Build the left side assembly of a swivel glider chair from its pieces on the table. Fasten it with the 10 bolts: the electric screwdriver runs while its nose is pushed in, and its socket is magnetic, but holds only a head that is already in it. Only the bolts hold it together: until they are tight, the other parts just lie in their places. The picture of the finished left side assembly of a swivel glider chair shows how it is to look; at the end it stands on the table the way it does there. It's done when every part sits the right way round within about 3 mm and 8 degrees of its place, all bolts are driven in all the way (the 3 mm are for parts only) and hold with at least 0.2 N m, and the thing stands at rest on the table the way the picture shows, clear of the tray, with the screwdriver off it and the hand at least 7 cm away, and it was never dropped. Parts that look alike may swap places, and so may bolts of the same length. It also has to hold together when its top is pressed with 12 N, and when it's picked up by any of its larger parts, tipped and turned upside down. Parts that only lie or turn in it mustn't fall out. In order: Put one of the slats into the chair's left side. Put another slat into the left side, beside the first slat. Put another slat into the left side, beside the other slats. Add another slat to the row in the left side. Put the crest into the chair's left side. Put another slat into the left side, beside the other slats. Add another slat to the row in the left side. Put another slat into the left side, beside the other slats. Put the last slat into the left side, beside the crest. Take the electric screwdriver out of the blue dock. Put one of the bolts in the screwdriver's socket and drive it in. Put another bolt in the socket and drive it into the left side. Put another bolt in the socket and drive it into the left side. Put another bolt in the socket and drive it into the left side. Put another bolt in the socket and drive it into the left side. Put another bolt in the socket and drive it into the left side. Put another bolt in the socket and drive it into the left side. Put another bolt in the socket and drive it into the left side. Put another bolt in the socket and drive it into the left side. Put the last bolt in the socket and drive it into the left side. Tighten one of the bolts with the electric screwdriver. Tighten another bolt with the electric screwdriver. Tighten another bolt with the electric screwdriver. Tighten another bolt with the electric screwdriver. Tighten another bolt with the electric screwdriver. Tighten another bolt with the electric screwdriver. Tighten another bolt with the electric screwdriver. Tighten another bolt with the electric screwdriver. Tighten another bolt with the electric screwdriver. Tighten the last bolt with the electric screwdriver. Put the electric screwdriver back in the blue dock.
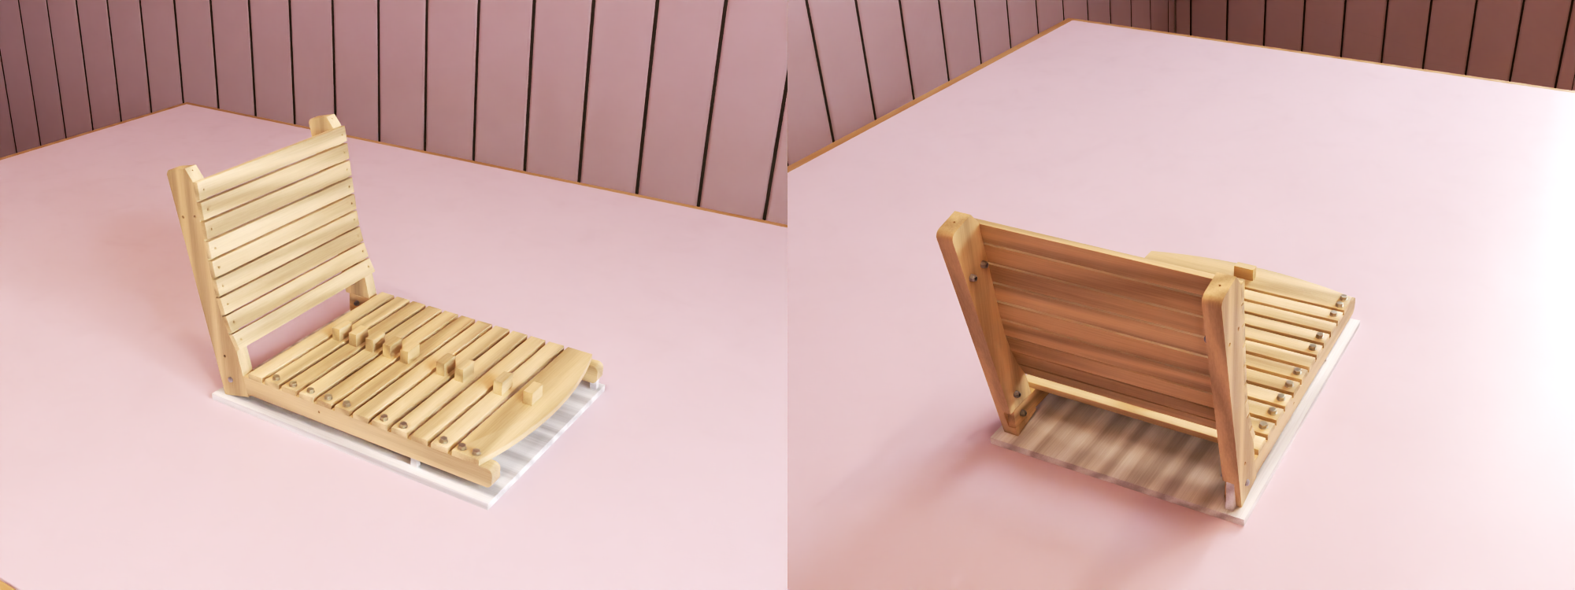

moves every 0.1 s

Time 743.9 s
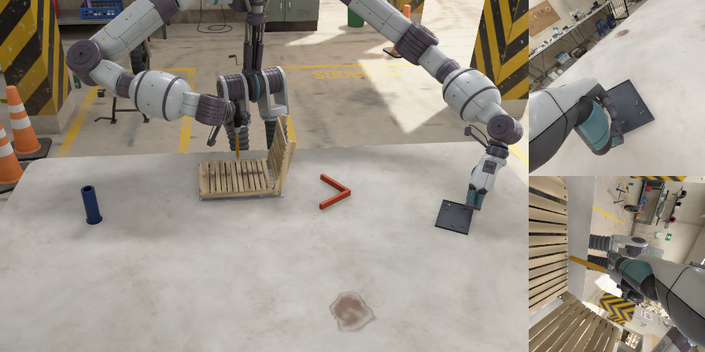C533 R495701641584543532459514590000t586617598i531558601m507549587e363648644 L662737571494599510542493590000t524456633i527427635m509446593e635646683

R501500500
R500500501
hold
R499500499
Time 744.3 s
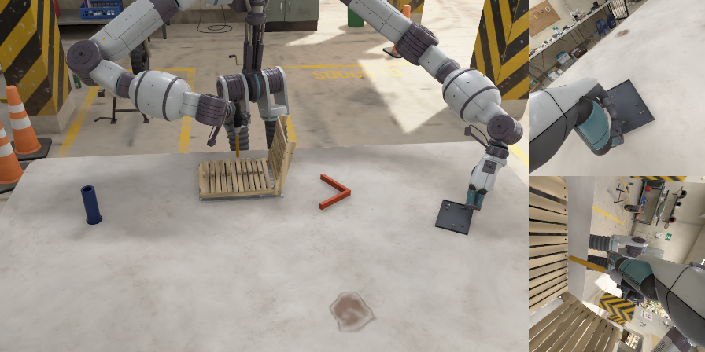C533 R495701641584543532459514590000t586617598i531558601m507549587e363648644 L662737571493599510542493590000t524456633i527427635m509446593e635646683

R499500499
R500500499
hold
R501499501
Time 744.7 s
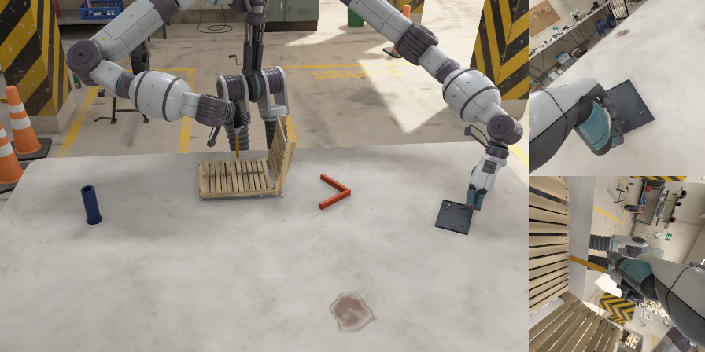C533 R495701641584543532459514590000t586617598i531558601m507549587e364649644 L662737571494599510542493590000t524456633i527427635m509446593e635646683

hold
R499499501
hold
R499501500
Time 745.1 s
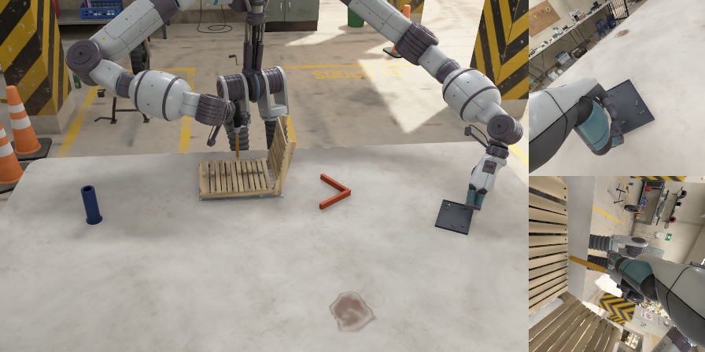C533 R495701641584543532459514590000t586617598i531558601m507549587e363648644 L662737571494599510542493590000t524456633i527427635m509446593e635646683

hold
R501501500
hold
hold
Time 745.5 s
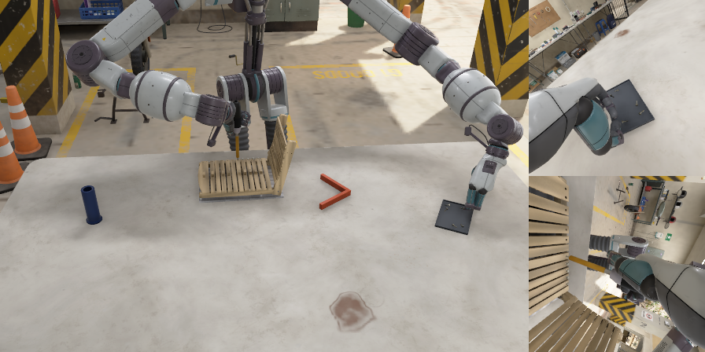C533 R496701641584543532458514590000t586617598i531558601m507549587e364649644 L662737571493599510542493590000t524456633i527427635m509446593e635646683

hold
hold
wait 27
R499500500
R499501499
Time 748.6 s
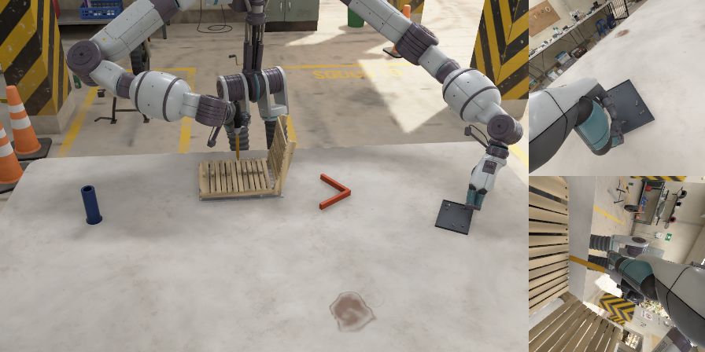C533 R495701641584543532459514590000t586617598i531558601m507549587e363649644 L662737571493599510542493590000t524456633i527427635m509446593e635646683

R499502499
R499502500
R499501500
hold
